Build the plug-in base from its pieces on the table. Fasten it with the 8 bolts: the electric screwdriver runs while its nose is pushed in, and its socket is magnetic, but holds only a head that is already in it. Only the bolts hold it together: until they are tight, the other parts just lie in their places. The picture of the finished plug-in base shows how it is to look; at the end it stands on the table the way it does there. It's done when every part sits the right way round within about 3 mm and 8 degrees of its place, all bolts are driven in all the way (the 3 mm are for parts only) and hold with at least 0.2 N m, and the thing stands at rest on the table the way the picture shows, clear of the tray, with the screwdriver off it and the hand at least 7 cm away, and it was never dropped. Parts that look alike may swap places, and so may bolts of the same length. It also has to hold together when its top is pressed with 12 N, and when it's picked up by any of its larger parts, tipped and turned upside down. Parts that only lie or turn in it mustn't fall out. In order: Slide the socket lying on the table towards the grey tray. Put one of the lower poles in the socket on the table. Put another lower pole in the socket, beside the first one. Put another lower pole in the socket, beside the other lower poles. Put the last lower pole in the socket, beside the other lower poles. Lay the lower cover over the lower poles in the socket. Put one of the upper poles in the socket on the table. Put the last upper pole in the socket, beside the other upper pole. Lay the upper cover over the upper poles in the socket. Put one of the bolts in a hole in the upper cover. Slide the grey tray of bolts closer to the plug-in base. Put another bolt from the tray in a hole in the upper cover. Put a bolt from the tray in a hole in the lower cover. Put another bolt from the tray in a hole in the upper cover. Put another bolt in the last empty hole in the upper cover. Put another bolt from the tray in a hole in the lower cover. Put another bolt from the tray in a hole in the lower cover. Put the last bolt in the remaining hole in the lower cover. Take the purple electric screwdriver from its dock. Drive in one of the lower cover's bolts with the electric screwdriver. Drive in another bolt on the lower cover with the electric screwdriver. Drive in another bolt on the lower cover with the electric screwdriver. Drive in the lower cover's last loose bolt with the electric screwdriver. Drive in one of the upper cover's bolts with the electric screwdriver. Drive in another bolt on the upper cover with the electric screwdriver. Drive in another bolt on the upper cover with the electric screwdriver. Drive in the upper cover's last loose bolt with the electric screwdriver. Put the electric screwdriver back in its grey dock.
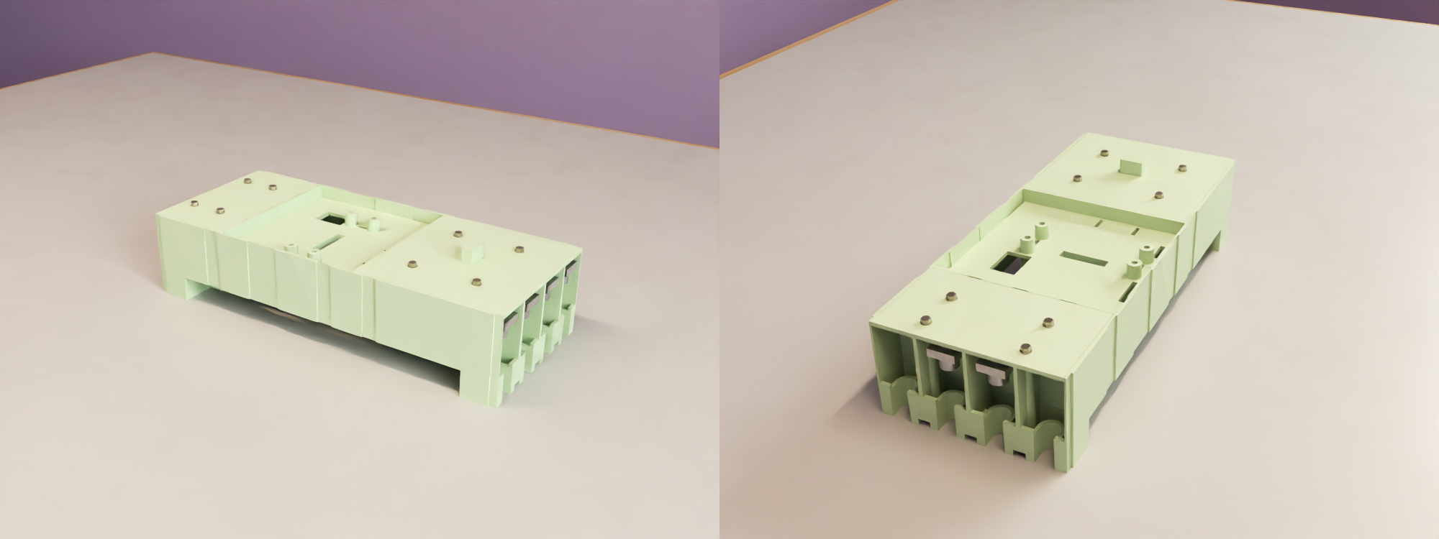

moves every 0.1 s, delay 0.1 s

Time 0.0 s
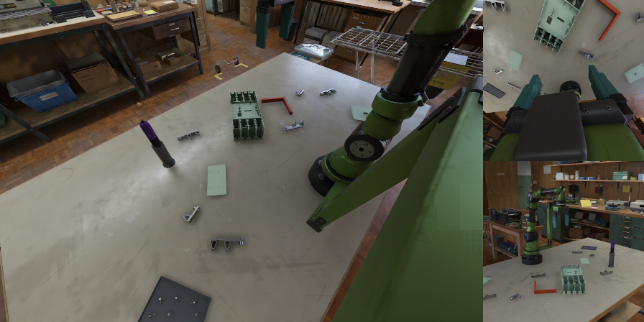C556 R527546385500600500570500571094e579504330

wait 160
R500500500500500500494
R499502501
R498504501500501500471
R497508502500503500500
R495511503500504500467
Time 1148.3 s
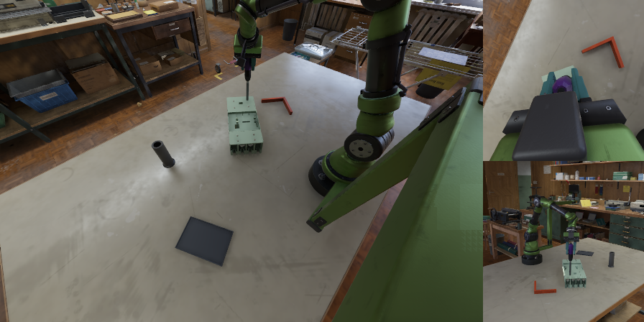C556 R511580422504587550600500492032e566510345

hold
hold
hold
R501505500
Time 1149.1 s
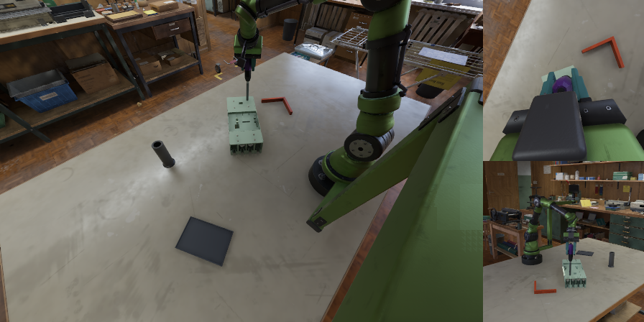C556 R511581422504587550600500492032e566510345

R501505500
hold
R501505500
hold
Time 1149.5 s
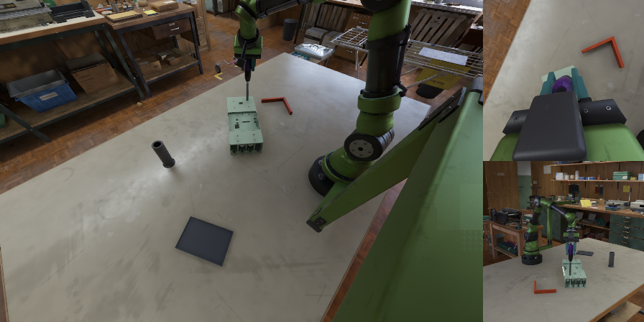C556 R511581422504587550600501492032e566510345

R501505500
hold
R501506500
hold
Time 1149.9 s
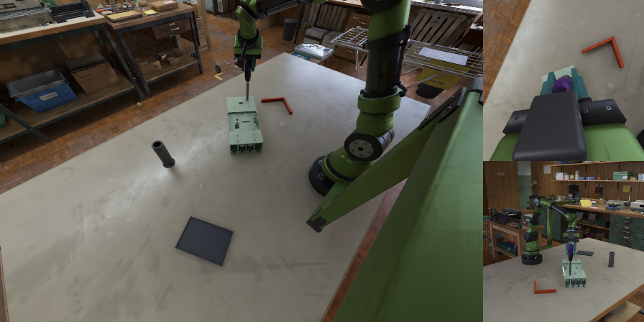C556 R511581422504587550600501492032e566510345

hold
hold
hold
hold
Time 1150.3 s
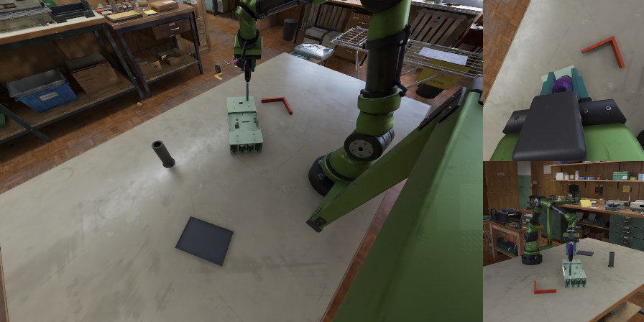C556 R511581422504587550600501492032e566510345

hold
hold
hold
hold
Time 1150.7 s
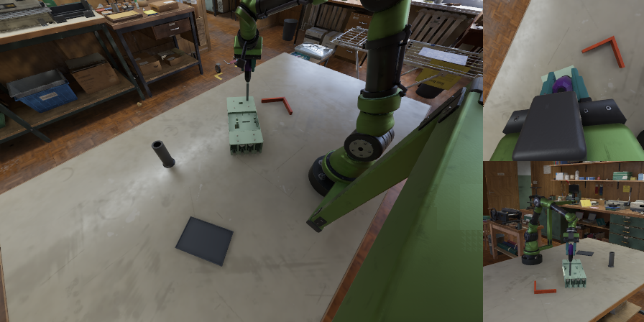C556 R511581422504587550600501492032e566510345

hold
hold
hold
hold
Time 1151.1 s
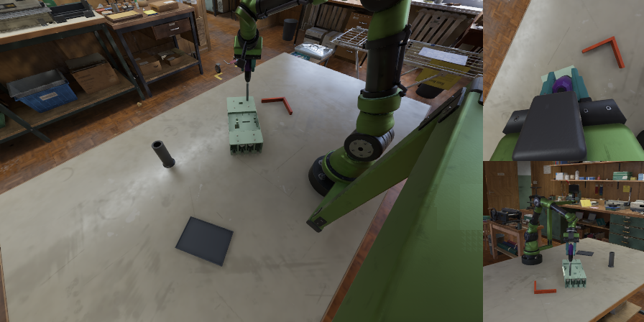C556 R511581422503587550600500493032e566510345

hold
hold
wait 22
R500504500
R500503500
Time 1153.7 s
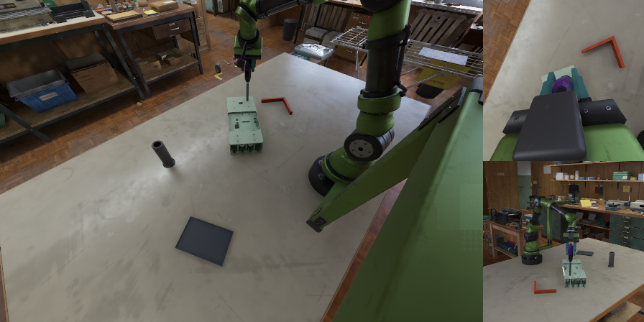C556 R511581422504587550600501492032e566510345

R501502500
R501500500
R501498500
R501497500
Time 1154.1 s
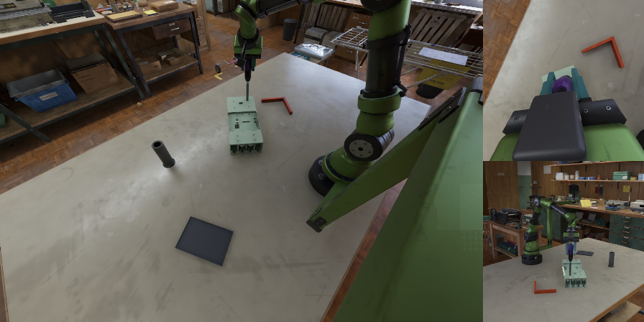C556 R511581422504587550600500492032e566510345

R501494500
R501491499
R501489496
R501490490
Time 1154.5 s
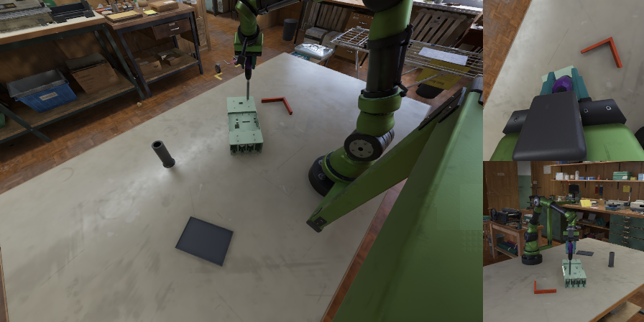C556 R511578422504587549600500491032e566510344

R501490483
R501491477
R502493475500500501500
R502495481
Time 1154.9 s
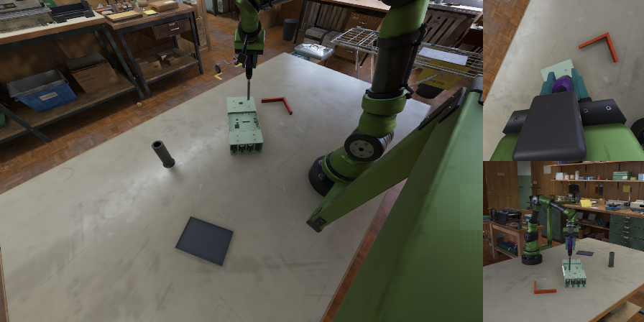C556 R512574414504587550600500492032e569508339

R501497488
hold
R500499498
hold
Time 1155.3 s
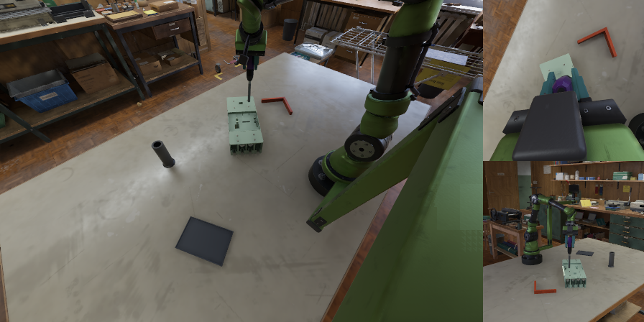C556 R513574409503587550600501491032e572506336

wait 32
R500500500
R500503500
R500505500
R500505500
R500505500
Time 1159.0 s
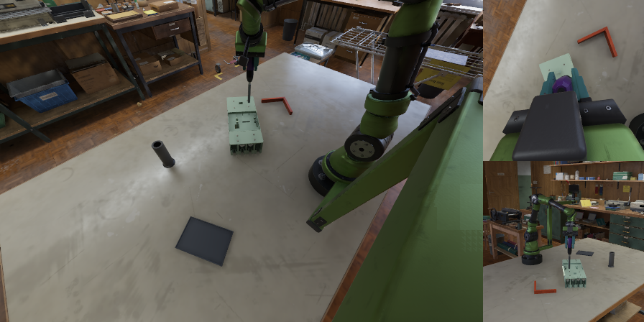C556 R513575409503587550600501492032e571506336

R499505500
R499505499
R500505499
R501505500
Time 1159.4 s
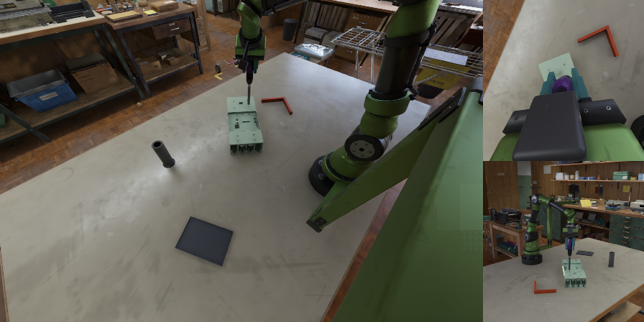C556 R512577409503587550600501491032e571507336

R500505500
R500504500
R500503499
R500504499
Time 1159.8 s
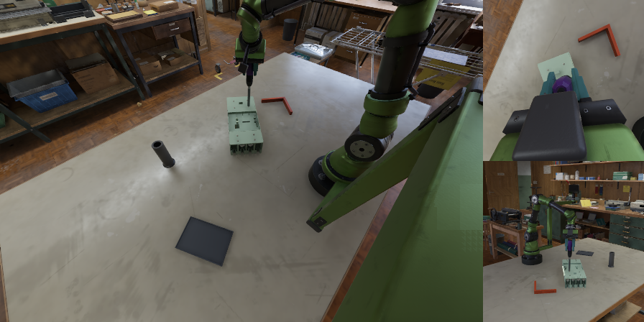C556 R512579409503587550600501492032e570507337

R500505499
R500506500
R500507500
R501507500
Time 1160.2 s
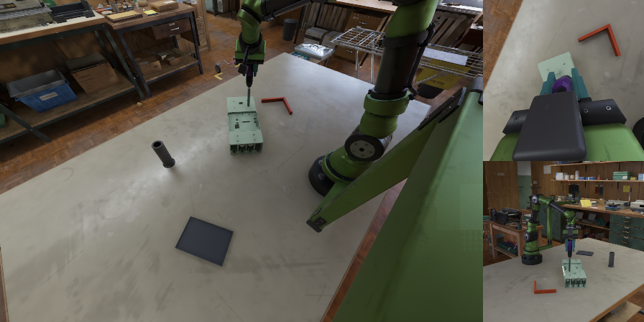C556 R512580409503587550600501492032e570507337

hold
hold
hold
hold
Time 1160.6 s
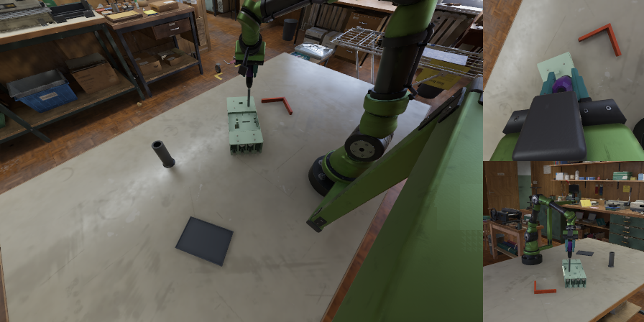C556 R512580409503586550600501492032e570507337

R501505500
hold
R501505500
hold
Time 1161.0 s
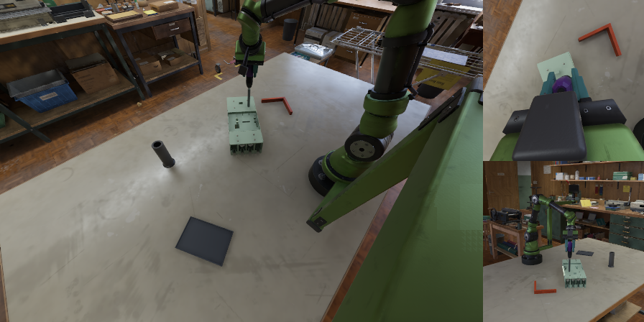C556 R512581409503587550600501492032e570507337

hold
hold
R500505499
hold
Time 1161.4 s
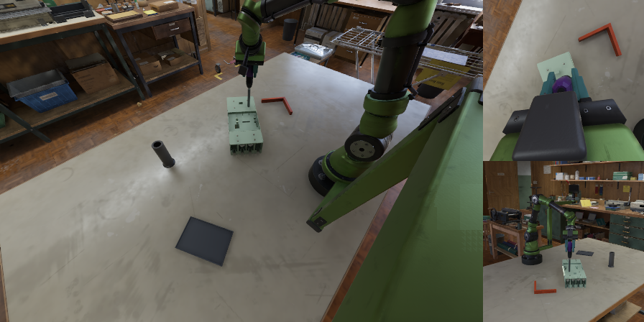C556 R512581409503587550600501492032e570507337

hold
R501505500
hold
hold
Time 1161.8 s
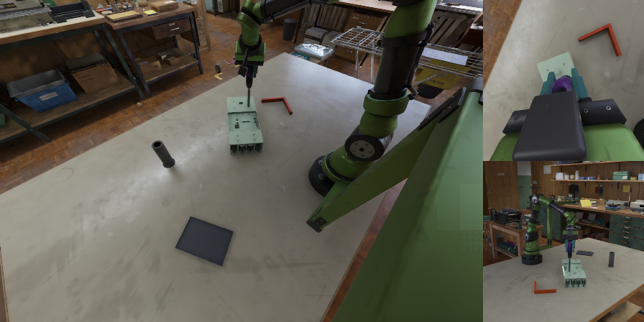C556 R512581409503586550600501492032e570507337

R501505499
hold
R501505500
hold
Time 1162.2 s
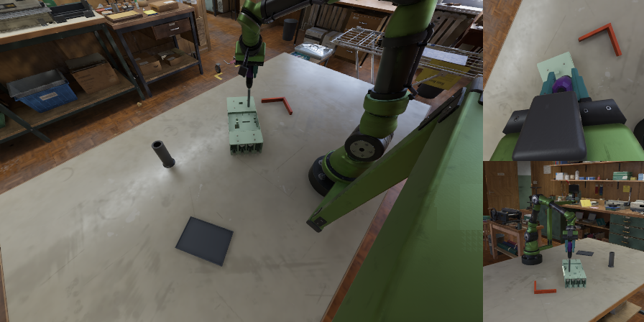C556 R512581409503586550600501492032e570507337

R501505500
hold
hold
hold
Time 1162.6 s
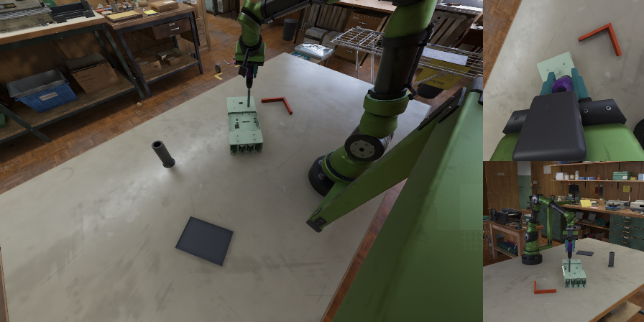C556 R512581409503587550600501492032e570507337

R501505499
hold
R501505500
R501505500
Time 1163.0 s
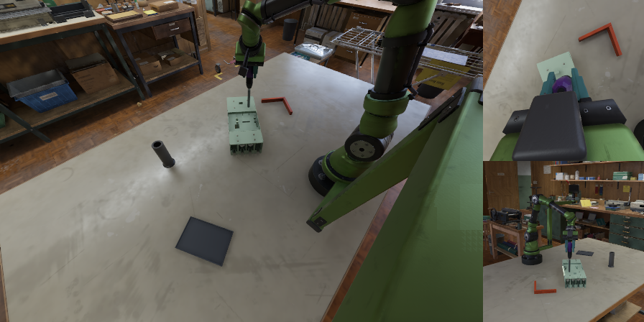C556 R512581409503586550600501492032e570507337

hold
hold
hold
hold
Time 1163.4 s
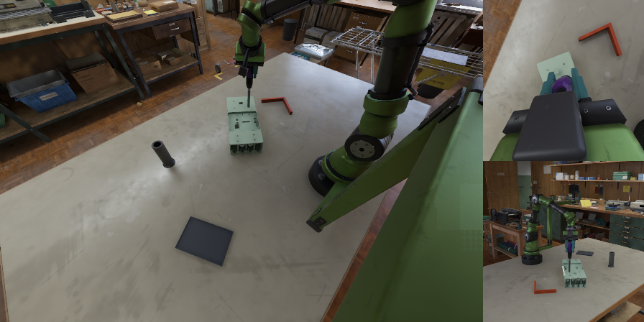C556 R512581409503587550600501492032e570507337

hold
hold
hold
hold
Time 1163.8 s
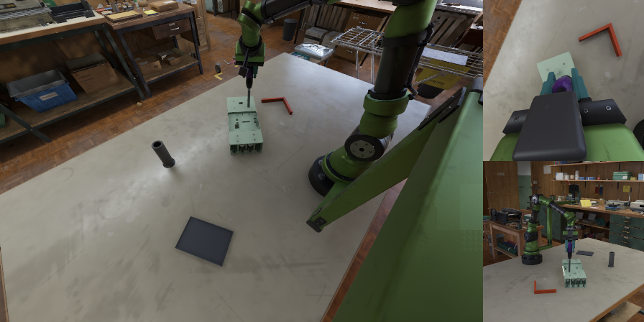C556 R512581409503587550600501493032e570507337

hold
hold
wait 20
R500504499
R500502499
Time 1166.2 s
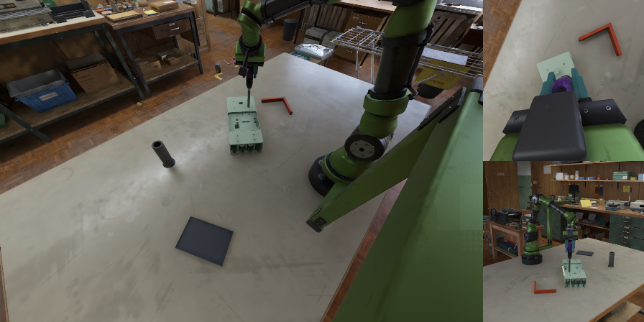C556 R512581409503587550600501492032e570507337

R500500500
R501498500
R501497500
R501494500
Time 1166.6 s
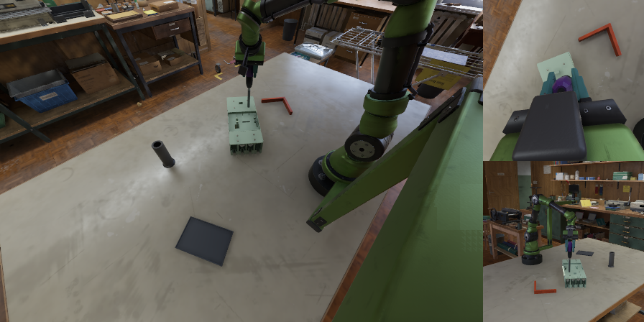C556 R512581409503587550600501492032e570507337

R500490499
R500489494500499499500
R499492487500497500500
R499494479500495500500
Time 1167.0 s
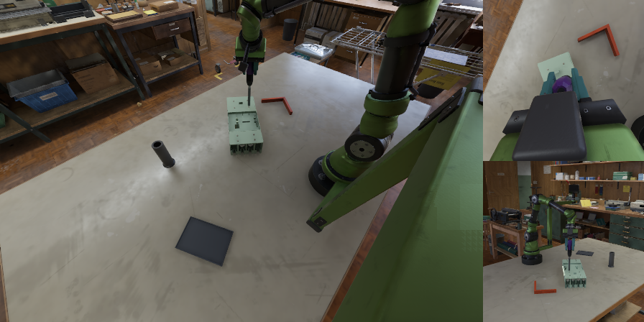C556 R512578408503587550600501492032e571506336

R499495472499494500500
R499497467499493500500
R500498467500493500500
R501497467500492500500
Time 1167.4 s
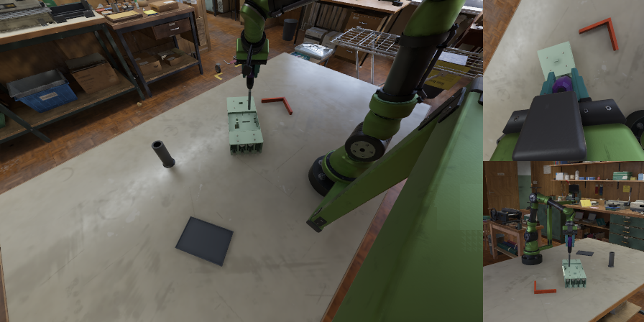C556 R512576397499587549600501501032e576504330

R502497467499492500500
R503497466499493500500
R503497465500493500500
R504496464500492500500
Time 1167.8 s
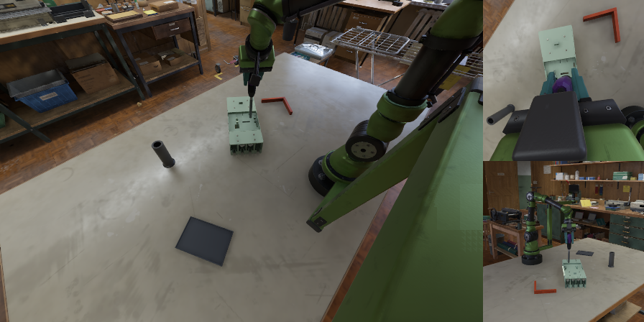C556 R513575382493587549599501513032e584503322

R505496465500492500500
R505497470500493500500
R504499478500495500500
R503499487
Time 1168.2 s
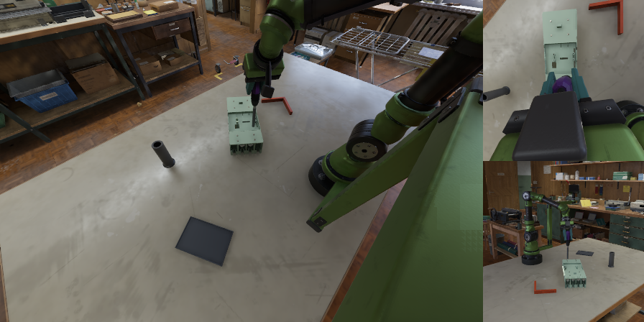C556 R515573367487587548597501524032e593503315

R501499494500499500500
hold
hold
hold
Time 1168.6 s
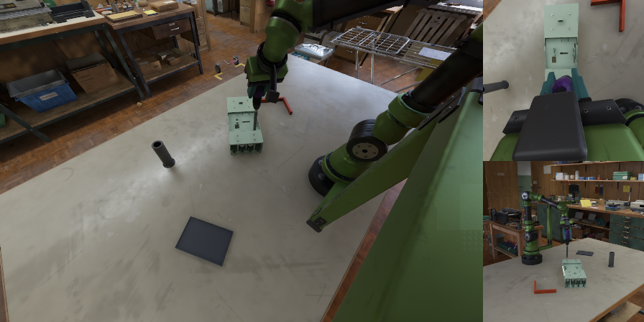C556 R516573364486587548596501527032e595503313

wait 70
R500500500
R500502500
R500504499
R500505499
R499505500
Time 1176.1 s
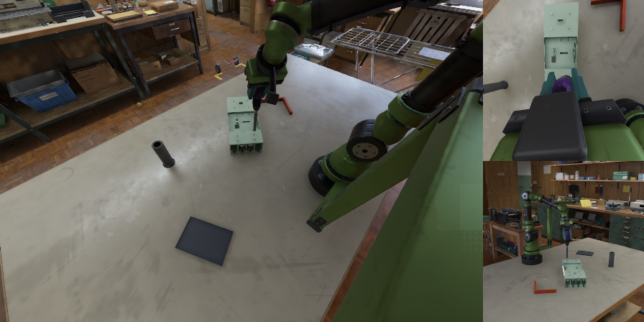C556 R516575364486587548596501526032e595503313

R500505500
R500505499
R500505499
R500505500
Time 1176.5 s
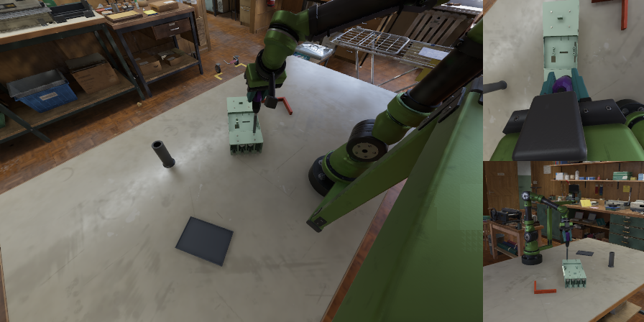C556 R515577364486587548596501526032e594503314

R500505500
R499504500
R499504500
R500504500
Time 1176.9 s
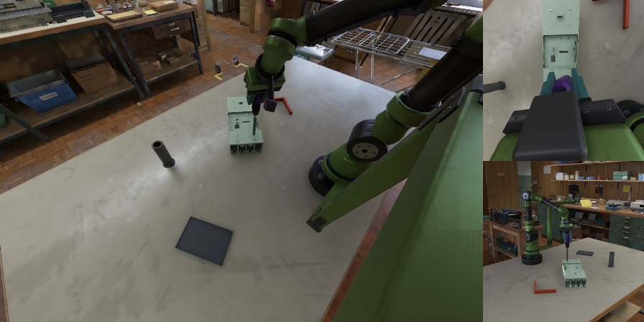C556 R515579364486587548596501527032e593503314

R500504500
R500505500
R500505500
R501506500
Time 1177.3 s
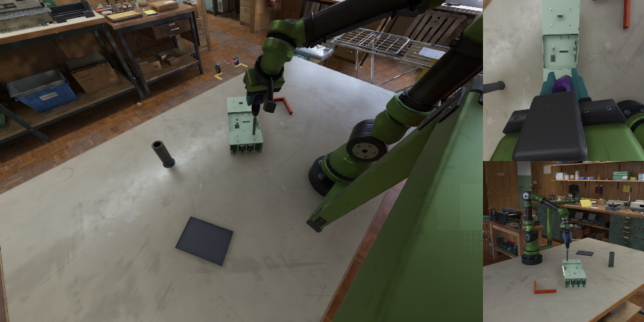C556 R515580364486587548596501527032e593503315

R501506500
hold
R501506501
hold
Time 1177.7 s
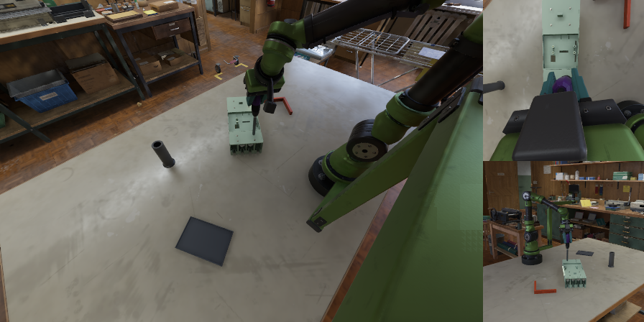C556 R515580364486587548596501527032e593503315

R501506500
hold
hold
hold
hold
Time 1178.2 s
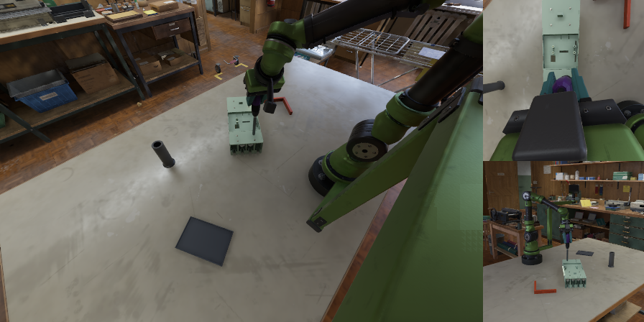C556 R515580364486587548596501527032e593503315

R501506501
hold
hold
hold
R501507501
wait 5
R501508501
hold
R500499500
R501499500
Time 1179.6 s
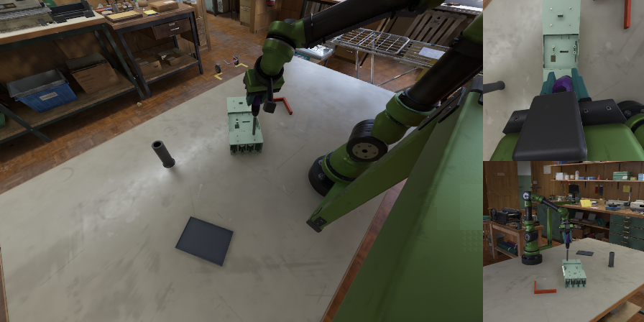C556 R515580364486587548596501527032e593503315

R501502500
hold
hold
hold
